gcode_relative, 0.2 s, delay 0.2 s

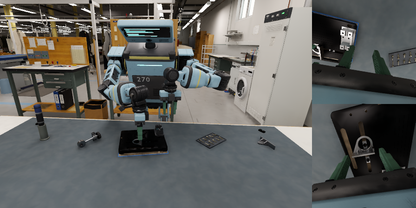R 585 -8 844, 0 -1 -100, -98 -22 0, 72. L 455 141 913, 2 0 -100, -19 98 0, 45. Base. Camera 1337 122 1271, -94 -6 -33, -7 100 1

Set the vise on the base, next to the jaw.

T1 G91 G1 X-8.4 Y-40.9 Z7.7 A-1.5 B-0.9 C6.4 S40.9
